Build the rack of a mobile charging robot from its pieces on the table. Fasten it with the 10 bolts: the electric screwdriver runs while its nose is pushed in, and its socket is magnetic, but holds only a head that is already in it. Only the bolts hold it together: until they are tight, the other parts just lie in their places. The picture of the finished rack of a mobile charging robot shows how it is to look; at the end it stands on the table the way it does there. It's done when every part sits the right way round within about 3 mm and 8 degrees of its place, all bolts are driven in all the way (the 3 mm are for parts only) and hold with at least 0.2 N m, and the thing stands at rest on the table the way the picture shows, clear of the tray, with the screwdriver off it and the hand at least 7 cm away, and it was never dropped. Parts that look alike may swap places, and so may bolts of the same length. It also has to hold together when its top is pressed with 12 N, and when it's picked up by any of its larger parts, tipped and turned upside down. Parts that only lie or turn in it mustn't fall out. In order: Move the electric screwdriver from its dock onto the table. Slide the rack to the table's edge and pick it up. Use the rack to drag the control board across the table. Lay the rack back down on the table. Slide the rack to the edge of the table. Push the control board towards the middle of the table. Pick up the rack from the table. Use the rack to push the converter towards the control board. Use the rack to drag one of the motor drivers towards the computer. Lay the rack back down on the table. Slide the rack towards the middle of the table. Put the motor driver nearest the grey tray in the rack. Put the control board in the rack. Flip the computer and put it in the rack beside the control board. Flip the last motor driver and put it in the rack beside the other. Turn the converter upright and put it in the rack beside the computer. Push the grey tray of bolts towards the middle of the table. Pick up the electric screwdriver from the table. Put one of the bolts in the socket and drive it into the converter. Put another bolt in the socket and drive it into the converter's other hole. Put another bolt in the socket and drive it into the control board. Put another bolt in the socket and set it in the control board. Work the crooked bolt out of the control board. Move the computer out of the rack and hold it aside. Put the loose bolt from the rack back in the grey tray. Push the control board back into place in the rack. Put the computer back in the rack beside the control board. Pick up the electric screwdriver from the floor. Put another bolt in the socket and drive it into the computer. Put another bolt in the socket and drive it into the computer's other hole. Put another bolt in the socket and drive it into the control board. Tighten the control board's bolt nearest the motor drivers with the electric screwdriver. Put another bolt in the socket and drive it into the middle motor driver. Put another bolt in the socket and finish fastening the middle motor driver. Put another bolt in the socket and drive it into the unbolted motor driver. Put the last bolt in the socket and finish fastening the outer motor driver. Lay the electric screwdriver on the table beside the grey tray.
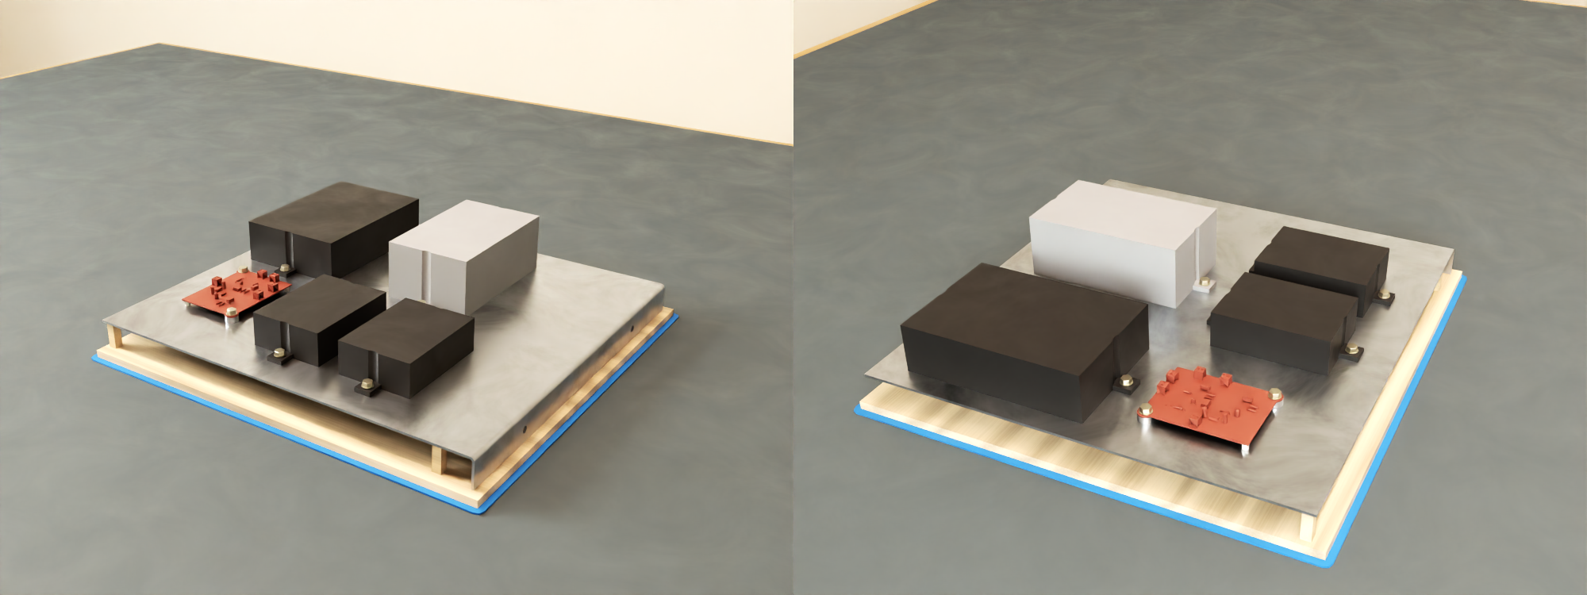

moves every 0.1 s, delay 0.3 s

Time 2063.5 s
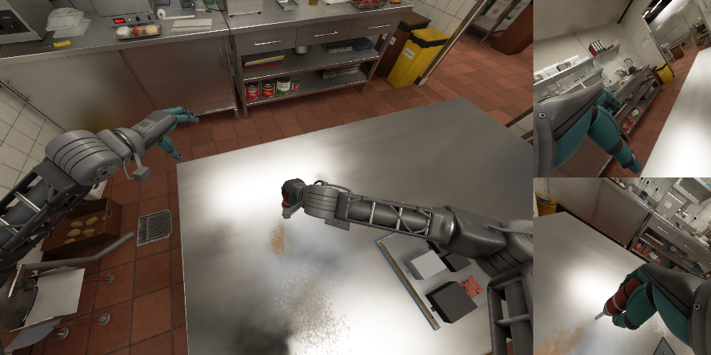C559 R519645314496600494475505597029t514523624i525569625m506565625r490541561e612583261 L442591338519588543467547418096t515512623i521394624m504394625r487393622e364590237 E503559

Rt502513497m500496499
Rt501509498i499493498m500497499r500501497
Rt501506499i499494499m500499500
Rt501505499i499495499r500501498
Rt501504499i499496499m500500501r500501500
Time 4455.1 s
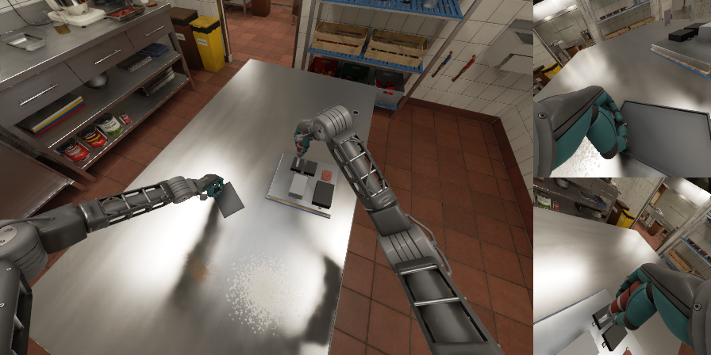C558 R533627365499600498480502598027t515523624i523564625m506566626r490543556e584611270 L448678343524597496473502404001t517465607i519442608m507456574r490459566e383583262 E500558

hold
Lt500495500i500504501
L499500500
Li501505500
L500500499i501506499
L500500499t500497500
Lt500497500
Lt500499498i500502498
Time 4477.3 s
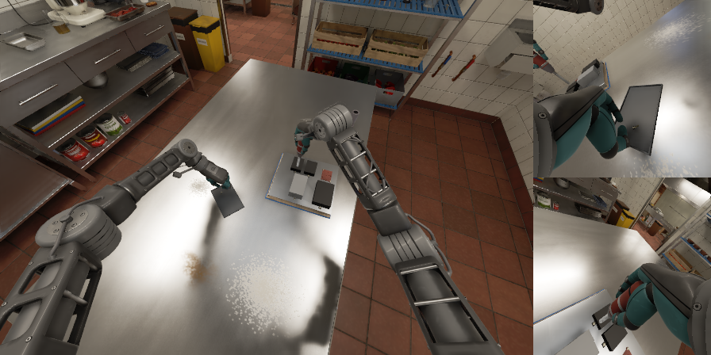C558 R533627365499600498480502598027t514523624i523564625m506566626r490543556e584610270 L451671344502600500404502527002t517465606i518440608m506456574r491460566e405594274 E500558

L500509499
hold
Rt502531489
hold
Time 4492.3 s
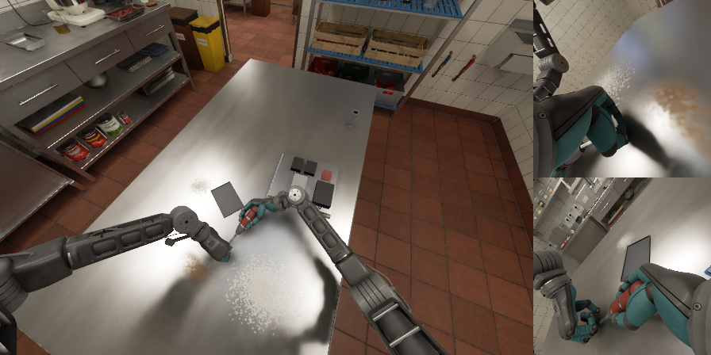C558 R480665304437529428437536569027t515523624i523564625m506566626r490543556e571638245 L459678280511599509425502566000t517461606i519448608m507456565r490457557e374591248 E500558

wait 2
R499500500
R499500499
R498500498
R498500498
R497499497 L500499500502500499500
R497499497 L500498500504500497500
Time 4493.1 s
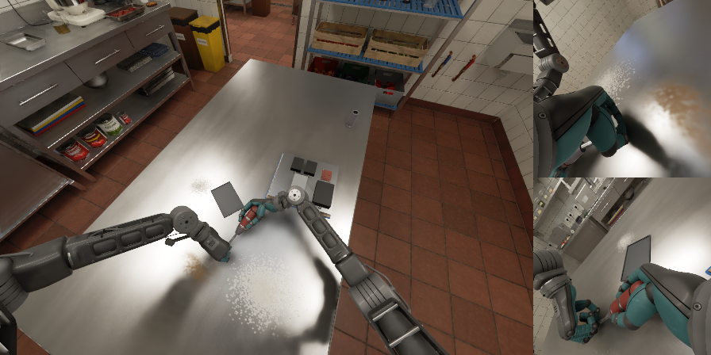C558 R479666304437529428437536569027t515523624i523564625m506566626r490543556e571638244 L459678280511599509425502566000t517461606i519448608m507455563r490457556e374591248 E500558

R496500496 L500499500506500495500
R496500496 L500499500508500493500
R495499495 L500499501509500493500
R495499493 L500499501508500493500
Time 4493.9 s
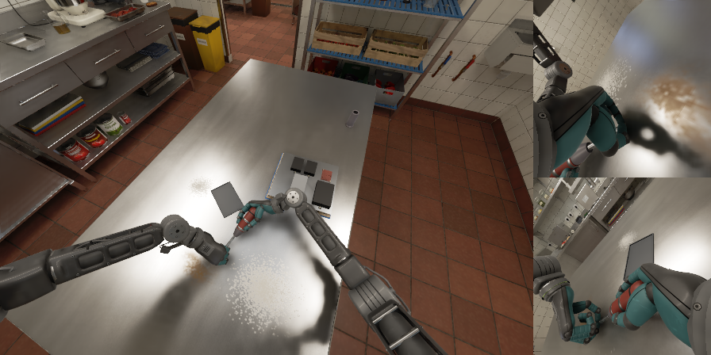C558 R478665302437529428437536569026t515523624i523563625m506566626r490543556e571639243 L459678279523595523425502566000t519461606i519448608m507455563r490457556e369590241 E500558

L501499503t498494496
R497501496 Lt498495497i500502500r500501501
Lt499495497i500503499m500501502
R497501496 Lt500494497
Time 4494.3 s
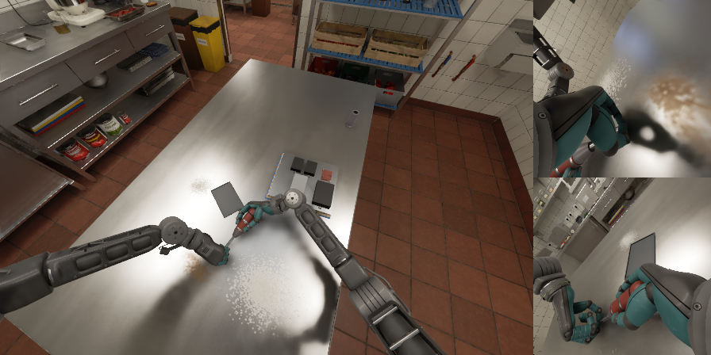C558 R477665301437529428437536569026t515523624i523563625m506566625r490543556e571639243 L459678279524594524425502567000t519461607i520450606m507455563r490457556e369590240 E500558

Lt500494497i501504498m500500501
Lt499496498i500502499r500500501
Lm500500501
Lr500501502
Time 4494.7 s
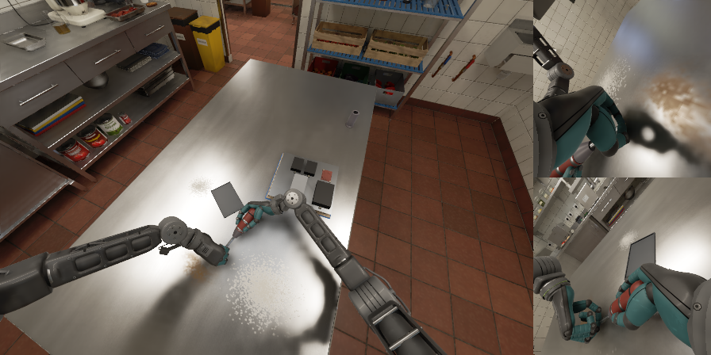C558 R477665301437529428437536569026t515523624i523563625m506566625r490543556e571639242 L459678279524594524425502567000t519460606i520450606m507456564r490457557e368590240 E500558

Lm500501502
hold
Lr500500501
hold
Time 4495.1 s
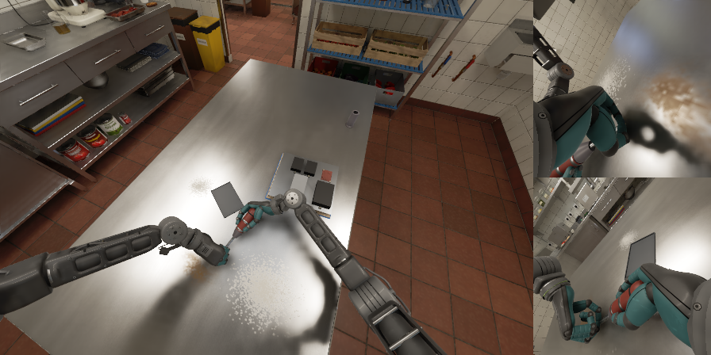C558 R477665301437529428437536569026t515523624i523563625m506566625r490543556e571639243 L459678279524594524425502567000t519460606i520450606m507456565r490458558e368590240 E500558

hold
hold
hold
hold
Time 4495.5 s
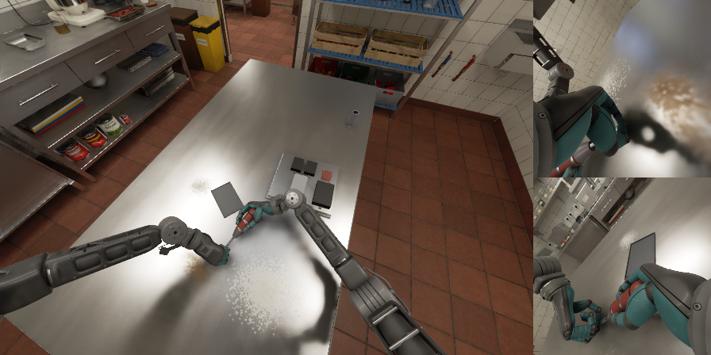C558 R477665301437529428437536569026t515523624i523563625m506566625r490543556e571639243 L459678279524594524425502567000t519460606i520450606m507456566r490458559e368590240 E500558

Rt504531489
hold
hold
hold
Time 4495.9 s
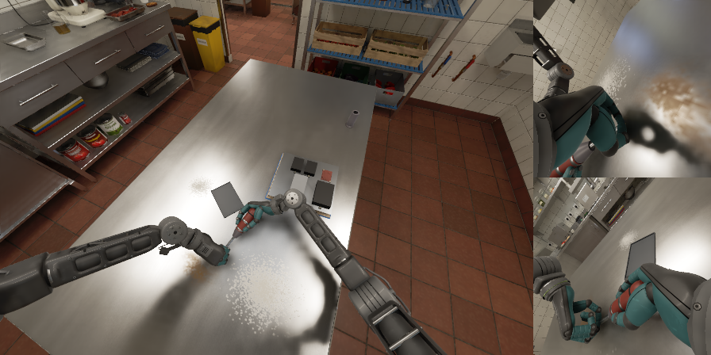C558 R477665301437529428437536569026t515523624i523563625m506566625r490543556e571639243 L459678279524594524425502567000t519460606i520450606m507456566r490458559e368590240 E500558

hold
hold
hold
hold
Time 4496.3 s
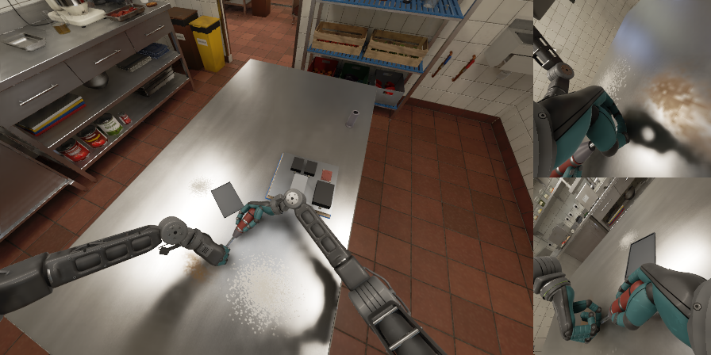C558 R477665301437529428437536569026t515523624i523563625m506566625r490543556e571639243 L459678279524594524425502567000t519460606i520450606m507456566r490458559e368590240 E500558

hold
hold
hold
hold
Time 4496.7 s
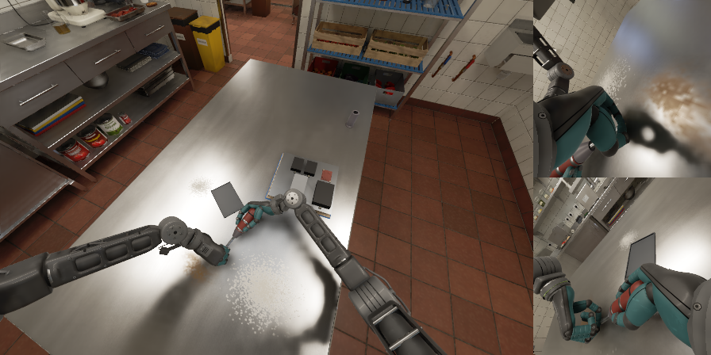C558 R477665301437529428437536569026t515523624i523563625m506566625r490543556e571639243 L459678279524594524425502567000t519460606i520450606m507456566r490458559e368590240 E500558

hold
hold
hold
hold
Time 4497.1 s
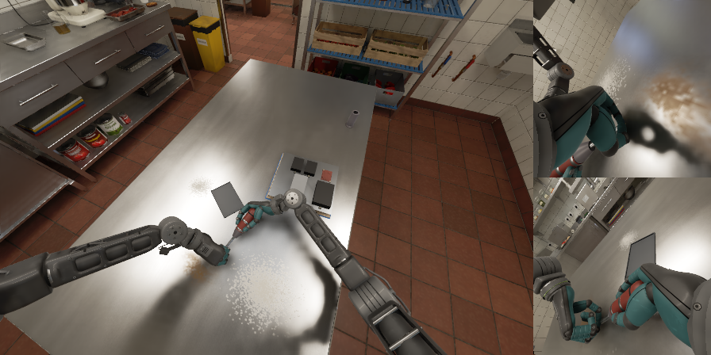C558 R477665301437529428437536569026t515523624i523563625m506566625r490543556e571639243 L459678279524594524425502567000t519460606i520450606m507456566r490458559e368590240 E500558

hold
hold
hold
hold
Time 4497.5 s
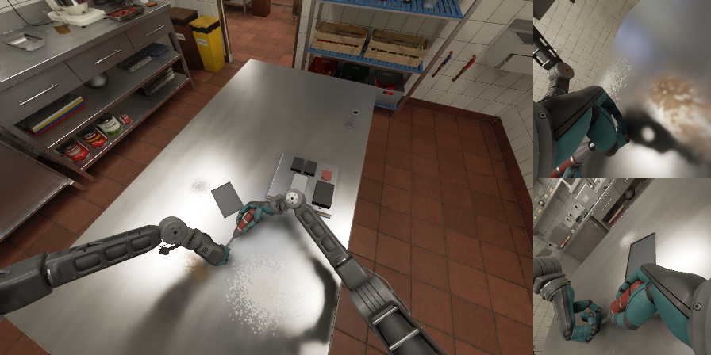C558 R477665301437529428437536569026t515523624i523563625m506566625r490543556e570639242 L459678279524594524425502567000t519460606i520450606m507456566r490458559e368590240 E500558

Rt503530489
hold
hold
hold
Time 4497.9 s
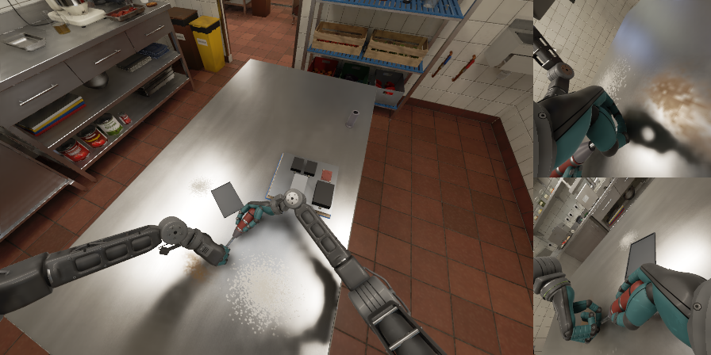C558 R477665301437529428437536569026t515523624i523563625m506566625r490543556e570639242 L459678279524594524425502567000t519460606i520450606m507456566r490458559e368590240 E500558

hold
hold
hold
hold
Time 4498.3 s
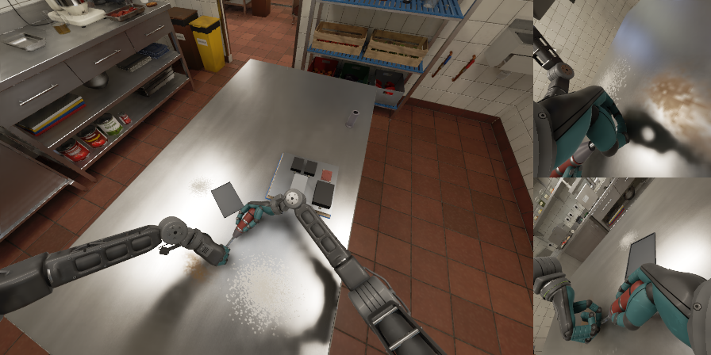C558 R477665301437529428437536569026t515523624i523563625m506566625r490543556e570639242 L459678279524594524425502567000t519460606i520450606m507456566r490458559e368590240 E500558

hold
hold
hold
Ri498488496
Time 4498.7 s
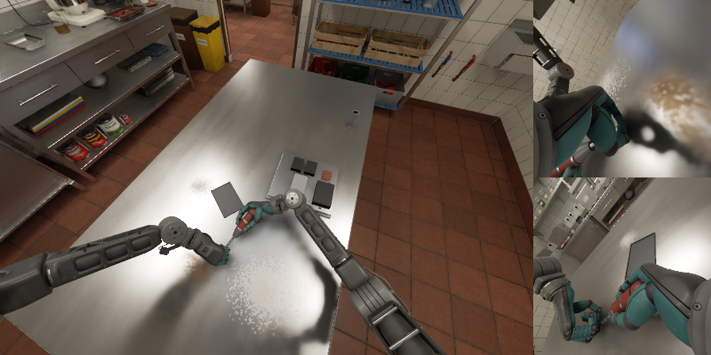C558 R477665301437529428437536569026t515523624i523563625m506566625r490543556e570639242 L459678279524594524425502567000t519460606i520450606m507456566r490458559e368590240 E500558

hold
hold
Rt503530490
hold
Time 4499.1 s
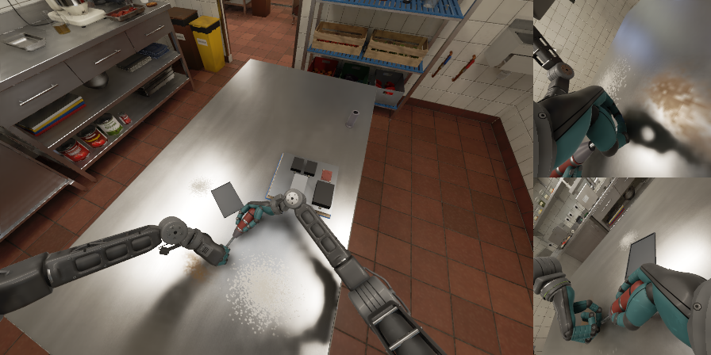C558 R477665301437529428437536569026t515523624i523563625m506566626r490543556e570639242 L459678279524594524425502567000t519460606i520450606m507456566r490458559e368590240 E500558

hold
hold
hold
hold
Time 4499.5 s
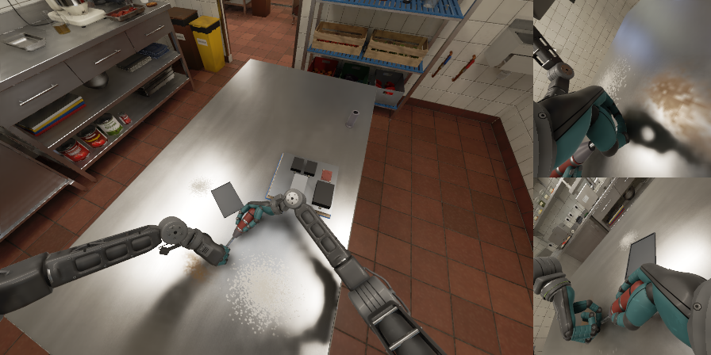C558 R477665301437529428437536569026t515523624i523563625m506566626r490543556e570639242 L459678279524594524425502567000t519460606i520450606m507456566r490458559e368590240 E500558

hold
hold
hold
hold
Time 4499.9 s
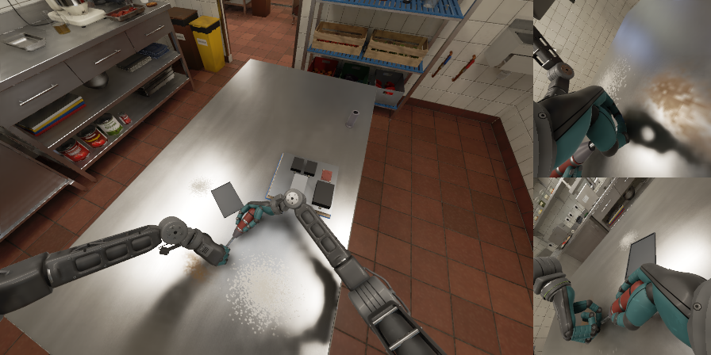C558 R477665301437529428437536569026t515523624i523563625m506566626r490543556e570639242 L459678279524594524425502567000t519460606i520450606m507456566r490458559e368590240 E500558

hold
hold
hold
hold
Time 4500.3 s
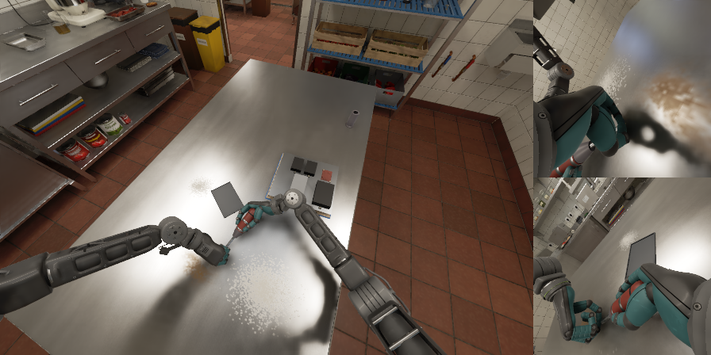C558 R477665301437529428437536569026t515523624i523563625m506566626r490543556e570639242 L459678279524594524425502567000t519460606i520450606m507456566r490458559e368590240 E500558

hold
hold
R499502497
R500501499 Lm499500501
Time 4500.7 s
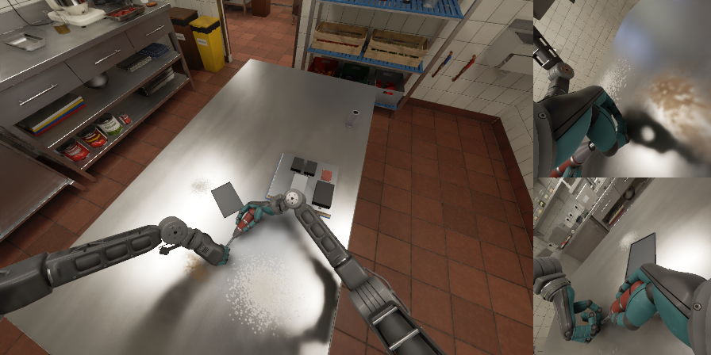C558 R477665301437529428437536569026t515523624i523563625m506566626r490543556e570639242 L459678279524594524425502567000t519460606i520450606m507456566r490458559e368590240 E500558

R501501501 Lt499498499i500501500m499500502r500500501
R502501501m499483493 Lt499502500i499495501r500501504
R501501500 L502500502t499506501i499491501m500500502r500501505
Rt502530490 Lt499507501i499490501m500502504r500501505
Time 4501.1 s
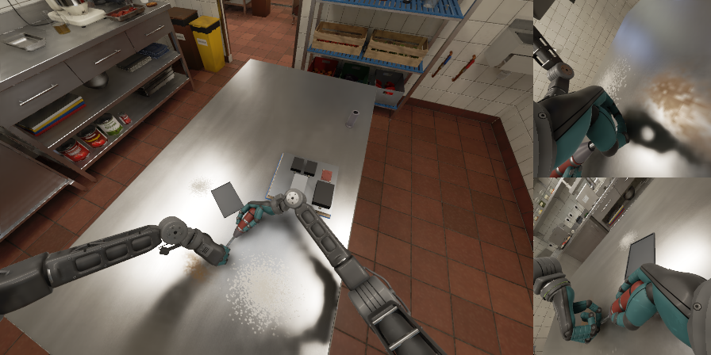C558 R477665302437528428437536569026t515523624i523563625m506566626r490543556e570639243 L459678279524594524425502566000t519460606i519450607m506456567r490458559e369590240 E500558

Lt499506501i499491501m500502504
Lm500501503
Lt500501500i500499500m500499502
Li500501500
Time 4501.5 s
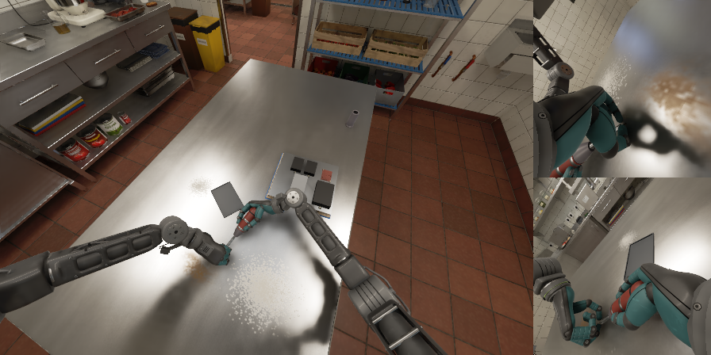C558 R478665302437528428437536569026t516523624i523563625m506566626r490543556e570639243 L460678280525594524425502566001t518466606i519441607m506458570r490460565e369590240 E500558

Rt501530490 Lt500499500m500499501
Li500501500m500499501
Lm500499501
hold
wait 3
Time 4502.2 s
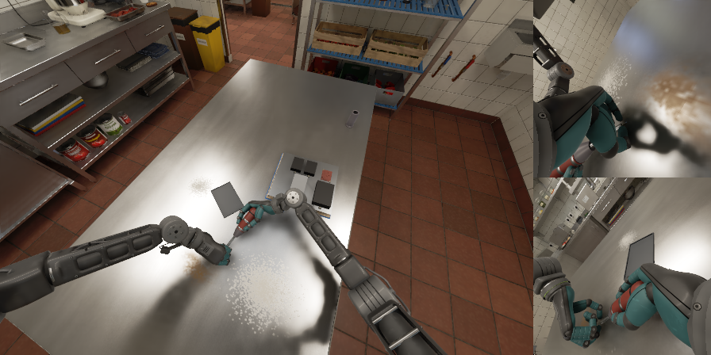C558 R478665302437528428437536569026t516523624i523563625m506566626r490543556e570639243 L460678280524594524425502566004t518467607i518439608m506457574r490460566e369590240 E500558

hold
hold
hold
Rt500530490
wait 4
Ri499489496
hold
hold
hold
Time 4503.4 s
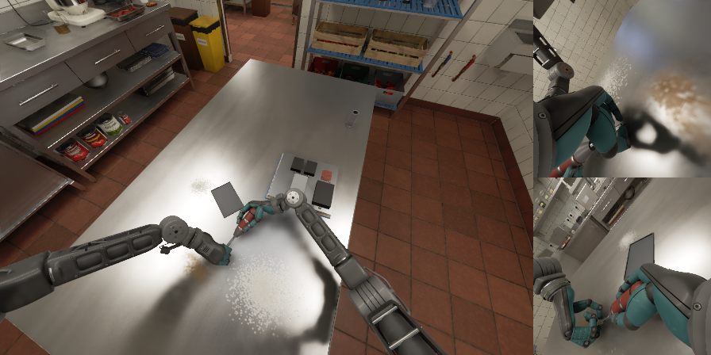C558 R478665302437528427437536569026t515523624i523563625m506566626r490543556e570639243 L460678280524594524425502566004t518467607i518439608m506457574r490460566e369590240 E500558

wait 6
Rm500483493
hold
hold
hold
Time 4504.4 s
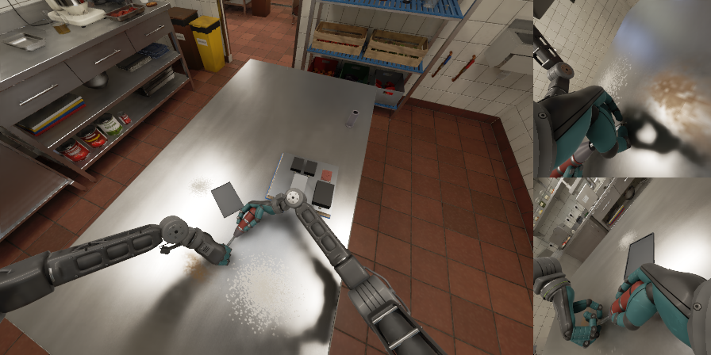C558 R478665302437528427437536569026t515523624i524562625m506566626r490543556e570639243 L460678280524594524425502566004t518467607i518439608m506457574r490460566e369590240 E500558

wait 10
Rt502530490
hold
hold
hold
hold
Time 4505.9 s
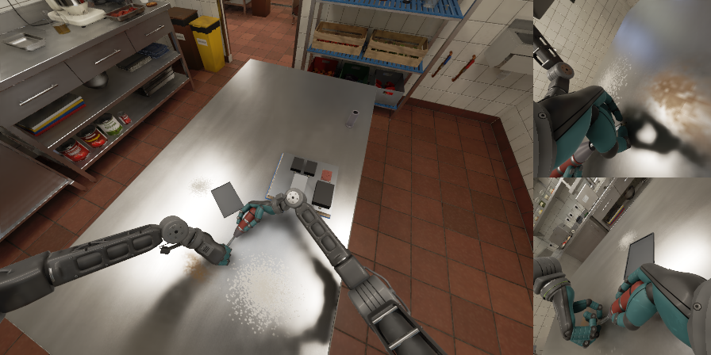C558 R478665302437528427437536569026t515523624i524562625m507566626r490543556e570639243 L460678280524594524425502566004t518467607i518439608m506457574r490460566e369590240 E500558

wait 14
Rt503530490
hold
hold
hold
hold
hold
hold
hold
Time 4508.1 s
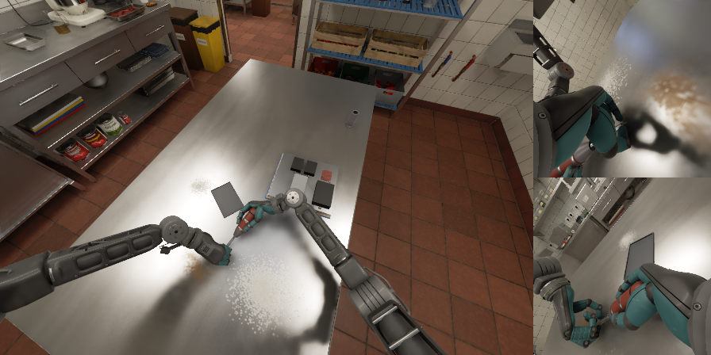C558 R478665302437528427437536569026t515523624i524562625m507566626r490543556e570639243 L460678280524594524425502566004t518467607i518439608m506457574r490460566e369590240 E500558

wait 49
R502498502
R506492508
R511485514501500499500
R514477517502500497500m499482492e515490515
R516471518504501495500 L500496501
R519465522507502493500 L500486500
R522463527509503491500i498490497 L499476501500499500500
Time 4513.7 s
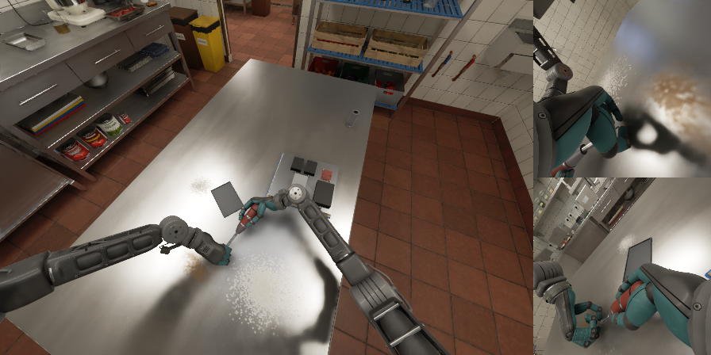C558 R480662306437529428437536569026t515523624i524562625m507566626r490543556e571638245 L460678280524594524425502566004t518467607i518439608m506457574r490460566e369590240 E500558

R526469533510503488500 L497467504499496500500
R529476537511503487500m498482492 L495464508499493499500
R531478539511503487500 L494468510498488498500
R529477538511503487500 L492473512496484497500
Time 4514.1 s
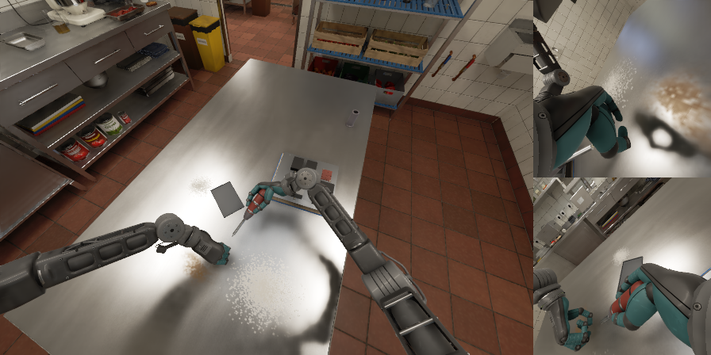C558 R489648315439543433444536575026t515523624i524563625m508566626r490543556e579632252 L459671280524594525425502566004t518467607i518439608m506457574r490460566e367588239 E500558

R528474537511503487500t503530490 L491476514496482497500e492486487
R527472536512503487500 L490476515496482497500
R527471536512503487500 L490477515496482497500
R527472536512503487500e507470518 L491478514496482497500
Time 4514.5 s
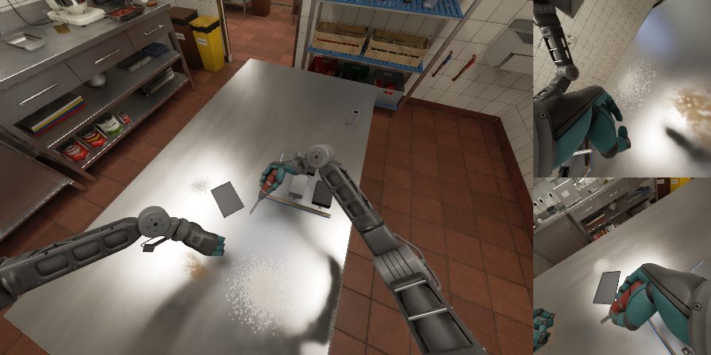C558 R501640331447564444453533582026t515523624i523563625m506566626r490543556e584622261 L457658284522594525414507551004t518467607i518439608m506457574r490460566e364583234 E500558

R527476537512504486500 L491477515496482497500
R527481537512504486500 L491477515496482497500
R525487536512504486500 L490477515497481497500
R525490536513504486500 L490477514497481497500
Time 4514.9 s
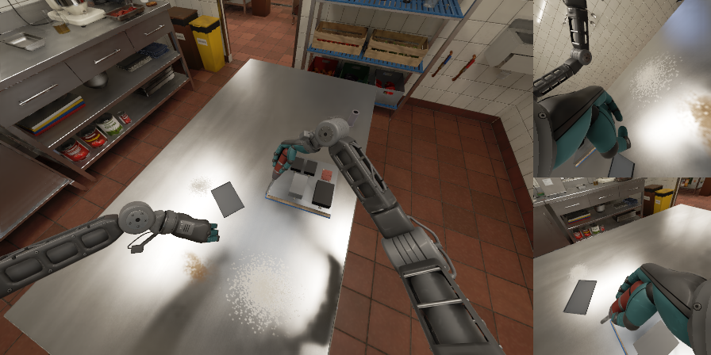C558 R513630347458581459463526589026t515524624i523563625m506566626r490543556e586611269 L453648290519595525404513526004t518467607i518439608m506457574r490460566e361578228 E500558

R525492537513504485500 L491477515496482497500
R524493537513503485500 L492476516496482497500
R523495537512503486500 L491476517497482497500
R521500533511503488500 L491477516497482497500
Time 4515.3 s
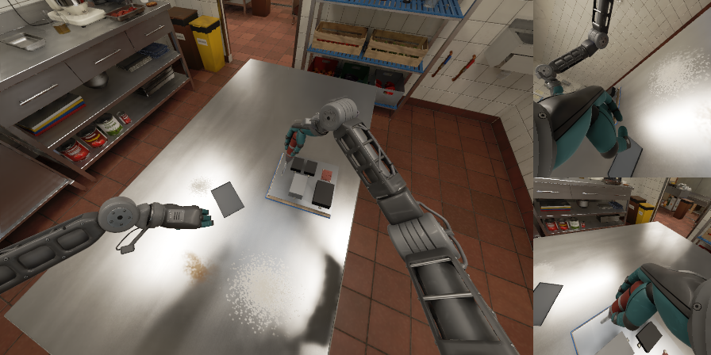C558 R524625362474593476473517595026t516524624i523563625m506566626r490543556e587602274 L448639296517595525402517499004t518467607i518439608m506457574r490460566e359574223 E500558

R518507527508502491500 L493477516496482497500
R514513522505501495500t502530490 L494478517496482497500
R511515517503501497500 L495477518497482497500
R508513512 L495477518497482496500
